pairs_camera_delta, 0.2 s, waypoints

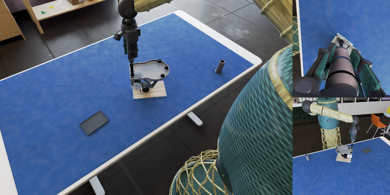R -79 -230 969, -1 62 79, -44 -71 55, 34. Base. Camera 981, 0 -61 -79

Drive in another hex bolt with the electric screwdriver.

position x=+1 y=+0 z=+0 grip=-34 | base forward=+0 left=+0 turn_left=+0.0
